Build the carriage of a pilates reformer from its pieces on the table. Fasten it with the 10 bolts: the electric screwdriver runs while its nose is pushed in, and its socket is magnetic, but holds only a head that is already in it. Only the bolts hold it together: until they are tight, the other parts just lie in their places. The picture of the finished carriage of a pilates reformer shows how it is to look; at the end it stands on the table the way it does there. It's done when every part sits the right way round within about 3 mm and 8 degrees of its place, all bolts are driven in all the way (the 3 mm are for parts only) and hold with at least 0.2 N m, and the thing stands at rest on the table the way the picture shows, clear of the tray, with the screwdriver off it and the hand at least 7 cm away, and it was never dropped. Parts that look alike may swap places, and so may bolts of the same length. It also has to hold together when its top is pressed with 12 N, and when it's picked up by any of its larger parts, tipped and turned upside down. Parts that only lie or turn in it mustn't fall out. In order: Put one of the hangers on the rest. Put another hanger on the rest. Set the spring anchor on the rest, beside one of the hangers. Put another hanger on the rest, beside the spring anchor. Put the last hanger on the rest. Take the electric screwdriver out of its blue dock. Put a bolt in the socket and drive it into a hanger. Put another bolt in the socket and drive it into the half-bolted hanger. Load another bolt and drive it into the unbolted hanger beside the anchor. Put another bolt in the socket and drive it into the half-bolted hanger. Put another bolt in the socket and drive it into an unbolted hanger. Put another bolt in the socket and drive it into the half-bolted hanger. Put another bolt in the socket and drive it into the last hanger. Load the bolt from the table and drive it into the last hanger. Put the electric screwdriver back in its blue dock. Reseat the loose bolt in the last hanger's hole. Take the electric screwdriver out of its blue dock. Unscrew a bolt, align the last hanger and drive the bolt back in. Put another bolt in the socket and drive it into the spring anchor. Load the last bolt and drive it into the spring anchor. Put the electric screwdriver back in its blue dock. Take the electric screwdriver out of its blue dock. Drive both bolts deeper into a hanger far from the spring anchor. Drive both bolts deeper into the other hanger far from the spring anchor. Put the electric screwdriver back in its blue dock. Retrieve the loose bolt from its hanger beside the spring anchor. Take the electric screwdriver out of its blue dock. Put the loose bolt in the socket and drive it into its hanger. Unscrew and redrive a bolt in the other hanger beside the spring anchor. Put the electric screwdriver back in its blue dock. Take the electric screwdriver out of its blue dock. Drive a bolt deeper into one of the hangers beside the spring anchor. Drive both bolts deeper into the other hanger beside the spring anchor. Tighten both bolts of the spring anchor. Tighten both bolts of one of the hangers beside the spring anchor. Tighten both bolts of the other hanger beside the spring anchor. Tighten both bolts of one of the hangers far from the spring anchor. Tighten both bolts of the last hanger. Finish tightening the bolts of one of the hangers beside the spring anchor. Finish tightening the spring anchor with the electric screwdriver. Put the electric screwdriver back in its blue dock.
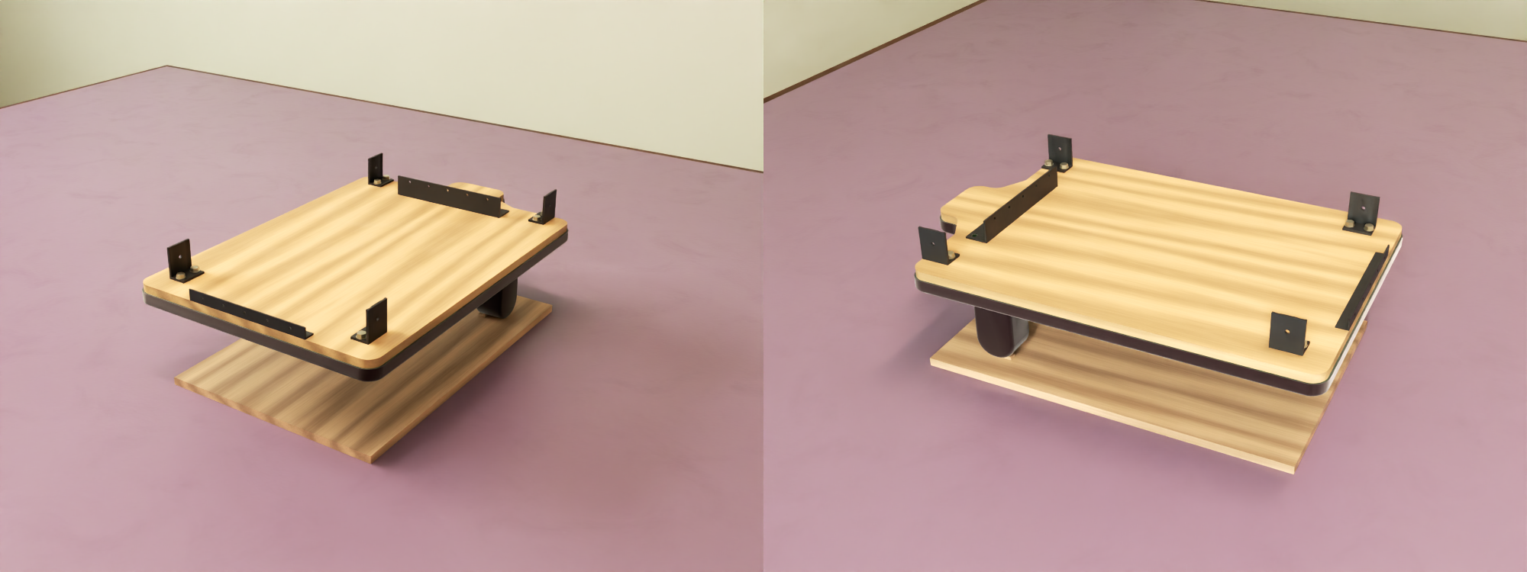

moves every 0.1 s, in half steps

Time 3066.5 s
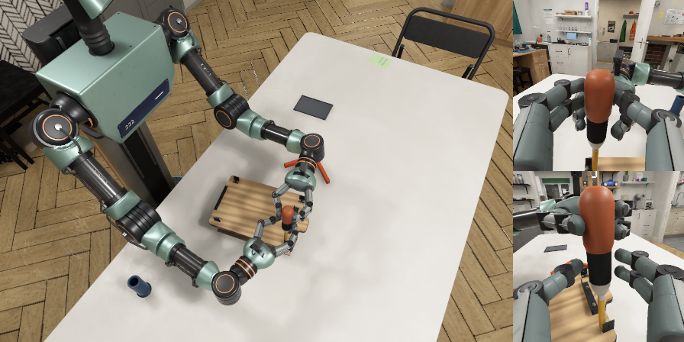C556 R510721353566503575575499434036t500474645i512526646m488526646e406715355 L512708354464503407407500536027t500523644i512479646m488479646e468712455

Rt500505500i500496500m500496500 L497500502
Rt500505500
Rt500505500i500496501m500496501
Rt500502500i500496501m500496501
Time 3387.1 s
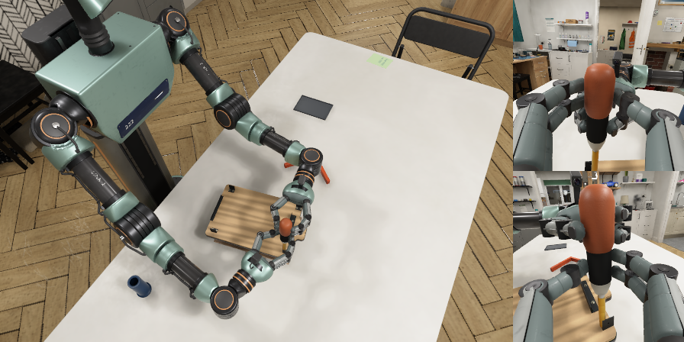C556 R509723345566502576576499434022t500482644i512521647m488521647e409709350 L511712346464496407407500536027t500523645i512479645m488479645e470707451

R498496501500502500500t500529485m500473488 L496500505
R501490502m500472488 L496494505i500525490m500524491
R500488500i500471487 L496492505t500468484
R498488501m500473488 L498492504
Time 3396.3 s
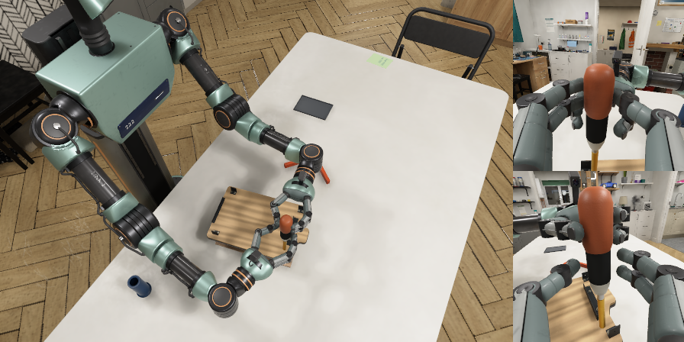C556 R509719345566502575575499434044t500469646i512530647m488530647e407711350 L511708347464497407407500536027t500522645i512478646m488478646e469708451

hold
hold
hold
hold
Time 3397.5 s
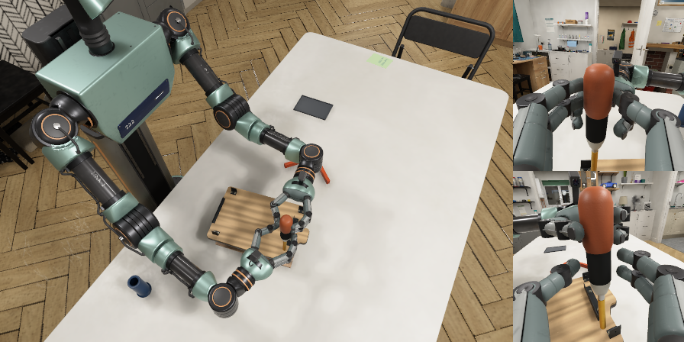C556 R509719345566502575575499434044t500469646i512530647m488530647e407711350 L511708347464497407407500536027t500522644i512478646m488478646e469708451

hold
hold
hold
hold
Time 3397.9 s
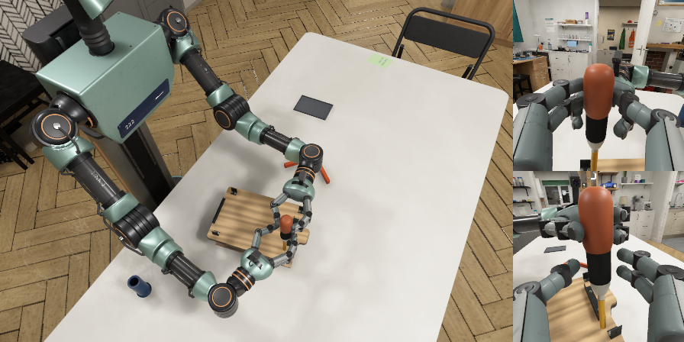C556 R509719345566502575575499434044t500469646i512530647m488530647e407711350 L511708347464497407407500536027t500522644i512478646m488478646e469708451

hold
hold
hold
hold
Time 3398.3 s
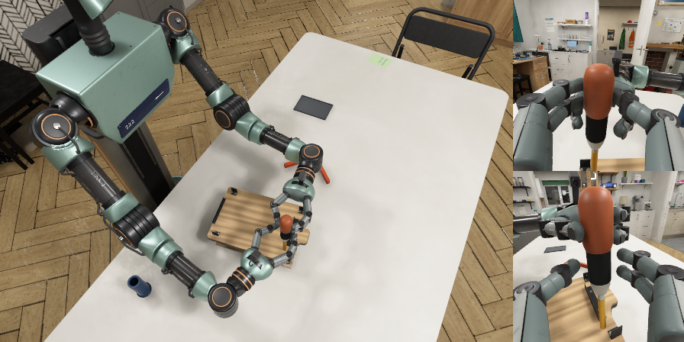C556 R509719345566502575575499434044t500469646i512530647m488530647e407711350 L511708347464497407407500536027t500522644i512478646m488478646e469708451

hold
hold
hold
hold
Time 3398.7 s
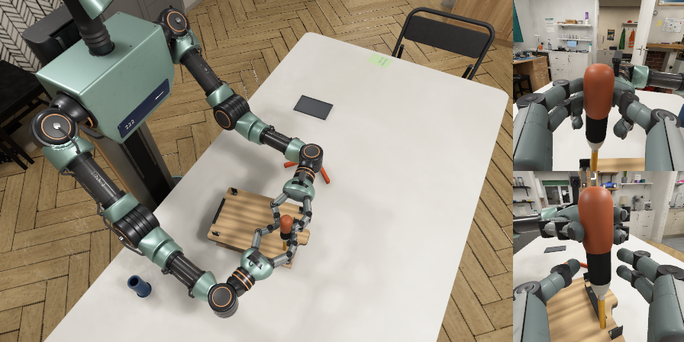C556 R509719345566502575575499434044t500469646i512530647m488530647e407711350 L511708347464497407407500536027t500522644i512478646m488478646e469708451

hold
hold
hold
hold
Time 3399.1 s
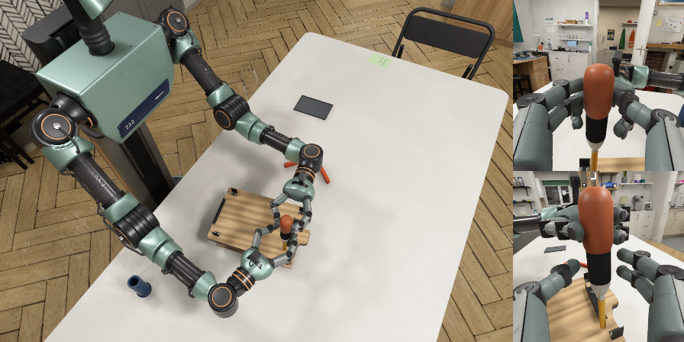C556 R509719345566502575575499434044t500469646i512530647m488530647e407711350 L511708347464497407407500536027t500522644i512478646m488478646e469708451

hold
hold
hold
hold
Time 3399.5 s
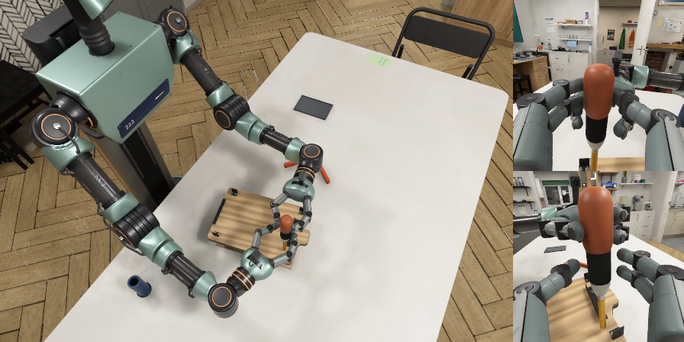C556 R509719345566502575575499434044t500469646i512530647m488530647e407711350 L511708347464497407407500536027t500522644i512478646m488478646e469708451

hold
hold
hold
hold
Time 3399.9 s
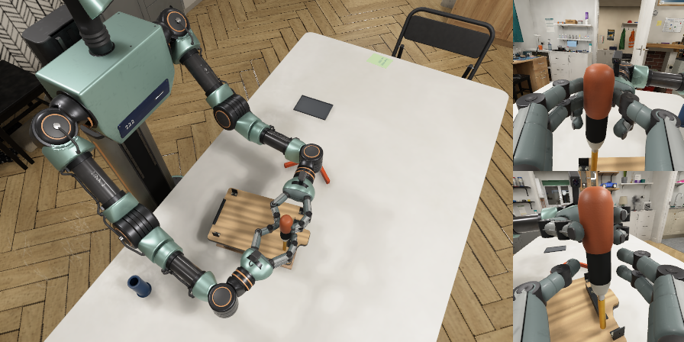C556 R509719345566502575575499434044t500469646i512530647m488530647e407711350 L511708347464497407407500536027t500522644i512478646m488478646e469708451

Lm500526490
hold
hold
hold
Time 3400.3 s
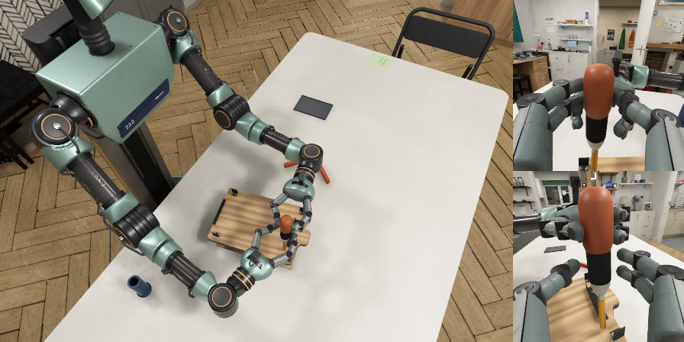C556 R509719345566502575575499434044t500469646i512530647m488530647e407711350 L511708347464497407407500536027t500522644i512478646m488478646e469708451

hold
hold
hold
hold
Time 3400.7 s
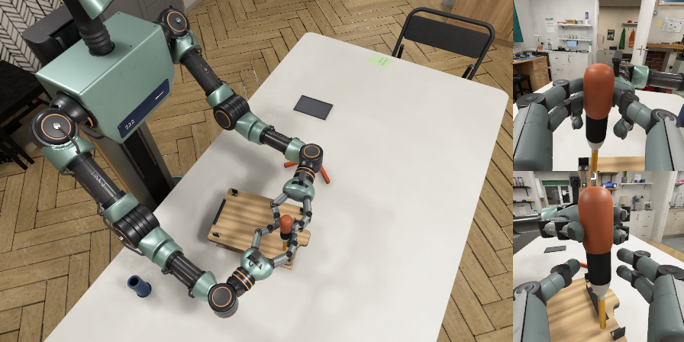C556 R509719345566502575575499434044t500469646i512530647m488530647e407711350 L511708347464497407407500536027t500522644i512478646m488478646e469708451

hold
hold
hold
hold
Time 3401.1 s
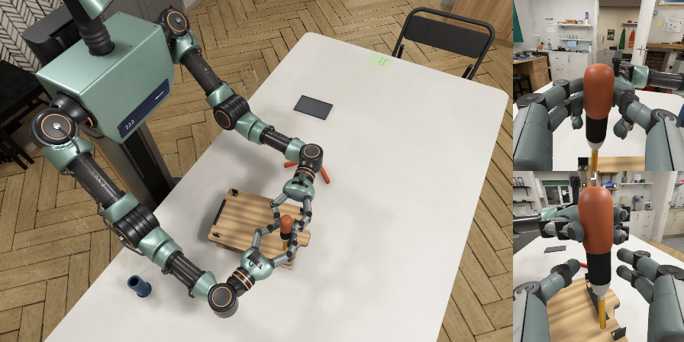C556 R509719345566502575575499434044t500469646i512530647m488530647e407711350 L511708347464497407407500536027t500522644i512478646m488478646e469708451

hold
hold
hold
hold
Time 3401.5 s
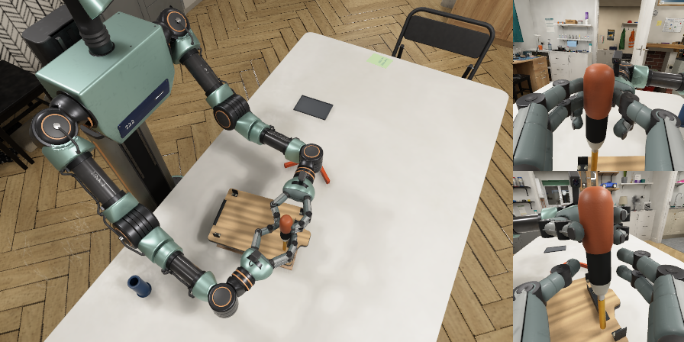C556 R509719345566502575575499434044t500469646i512530647m488530647e407711350 L511708347464497407407500536027t500522644i512478646m488478646e469708451

hold
hold
hold
hold
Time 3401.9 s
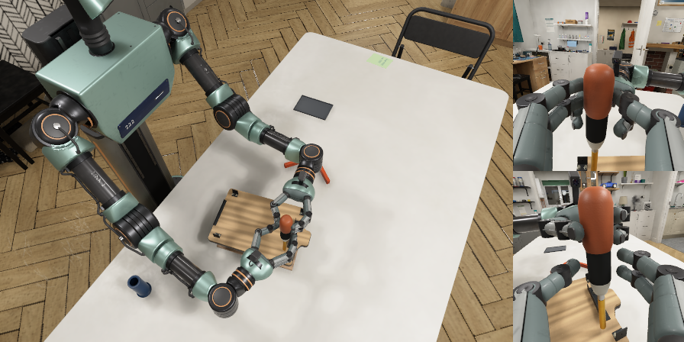C556 R509719345566502575575499434044t500469646i512530647m488530647e407711350 L511708347464497407407500536027t500522644i512478646m488478646e469708451

hold
hold
hold
hold
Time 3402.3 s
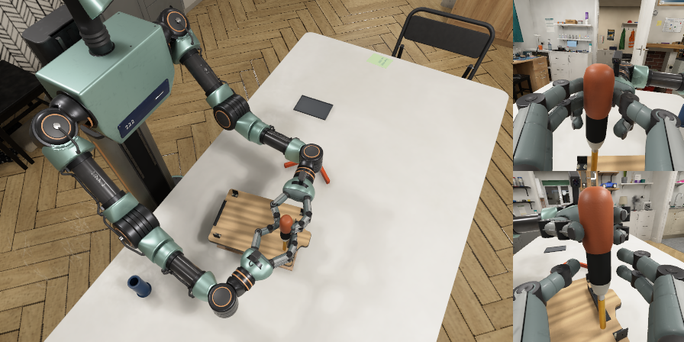C556 R509719345566502575575499434044t500469646i512530647m488530647e407711350 L511708347464497407407500536027t500522644i512478646m488478646e469708451

hold
hold
hold
hold
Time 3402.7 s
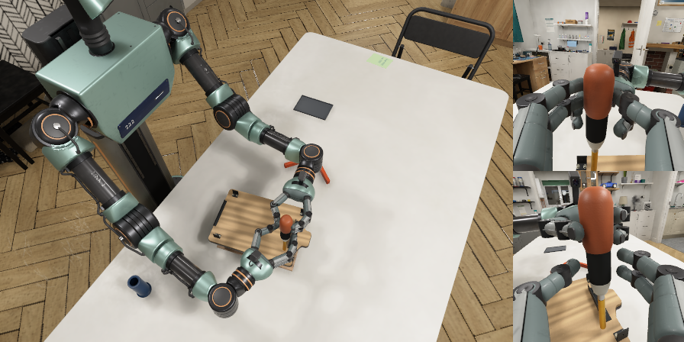C556 R509719345566502575575499434044t500469646i512530647m488530647e407711350 L511708347464497407407500536027t500522644i512478646m488478646e469708451

hold
hold
hold
hold
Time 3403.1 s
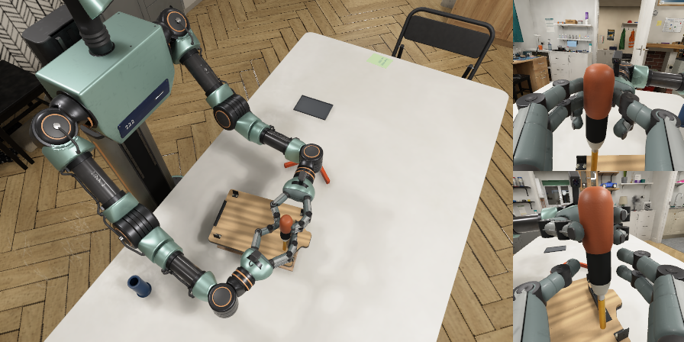C556 R509719345566502575575499434044t500469646i512530647m488530647e407711350 L511708347464497407407500536027t500522644i512478646m488478646e469708451

hold
hold
hold
hold
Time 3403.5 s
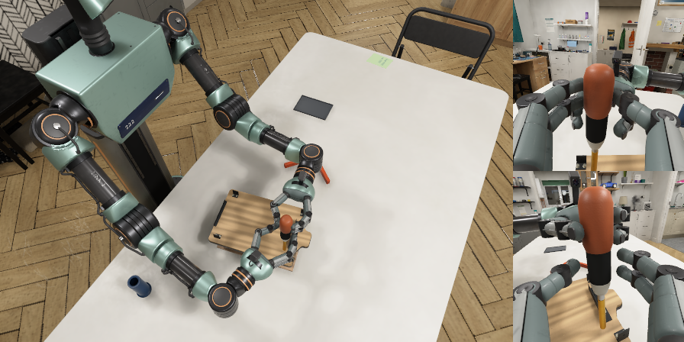C556 R509719345566502575575499434044t500469646i512530647m488530647e407711350 L511708347464497407407500536027t500522644i512478646m488478646e469708451

hold
hold
hold
hold
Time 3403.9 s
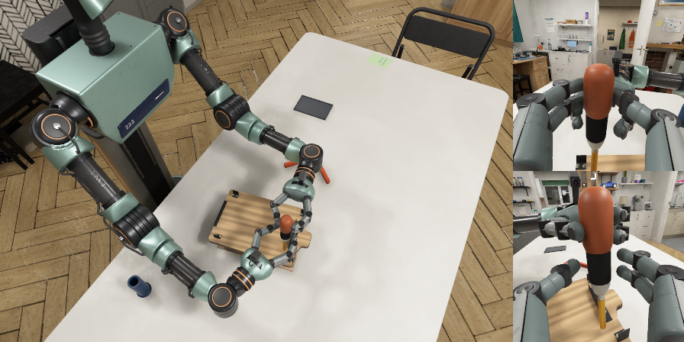C556 R509719345566502575575499434044t500469646i512530647m488530647e407711350 L511708347464497407407500536027t500522644i512478646m488478646e469708451

hold
hold
hold
hold
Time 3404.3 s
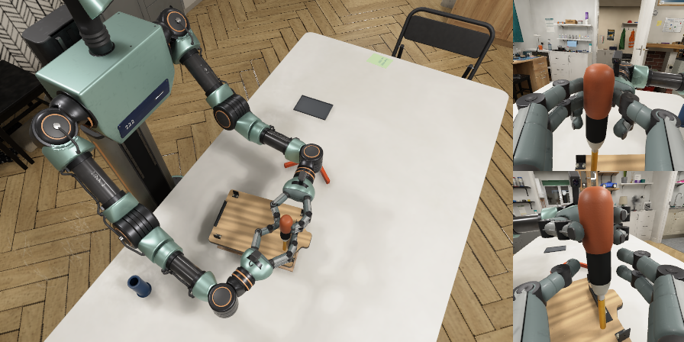C556 R509719345566502575575499434044t500469646i512530647m488530647e407711350 L511708347464497407407500536027t500522644i512478646m488478646e469708451

hold
hold
hold
hold
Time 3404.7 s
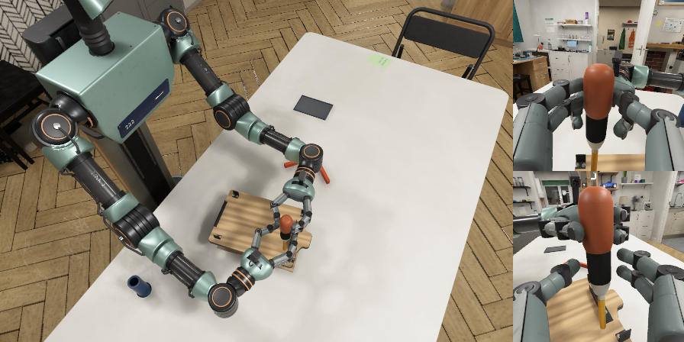C556 R509719345566502575575499434044t500469646i512530647m488530647e407711350 L511708347464497407407500536027t500522644i512478646m488478646e469708451

hold
hold
hold
hold
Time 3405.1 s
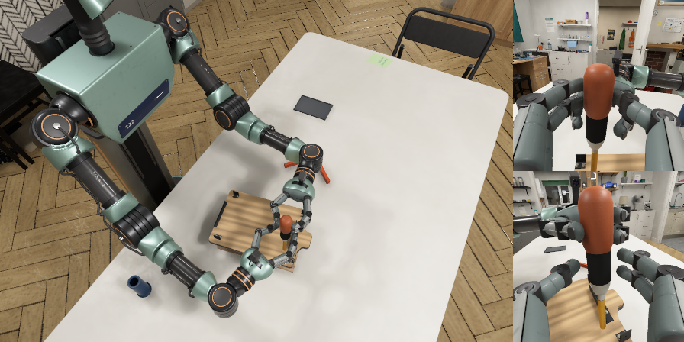C556 R509719345566502575575499434044t500469646i512530647m488530647e407711350 L511708347464497407407500536027t500522644i512478646m488478646e469708451

hold
hold
hold
hold
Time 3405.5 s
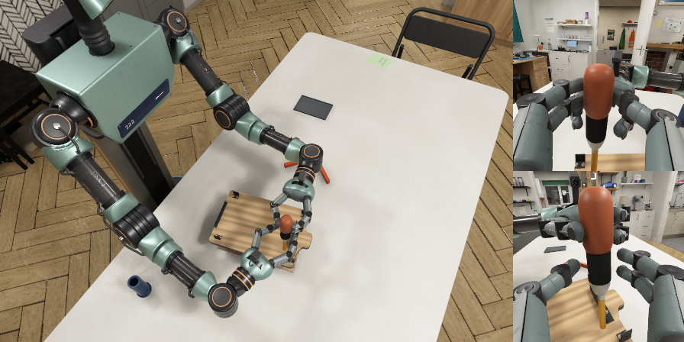C556 R509719345566502575575499434044t500469646i512530647m488530647e407711350 L511708347464497407407500536027t500522644i512478646m488478646e469708451

hold
hold
hold
hold
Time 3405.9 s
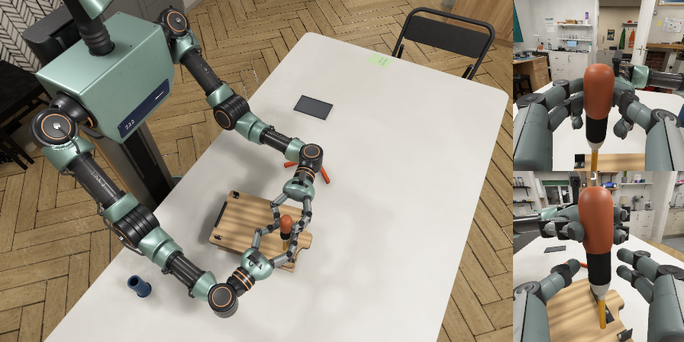C556 R509719345566502575575499434044t500469646i512530647m488530647e407711350 L511708347464497407407500536027t500522644i512478646m488478646e469708451

hold
hold
hold
hold
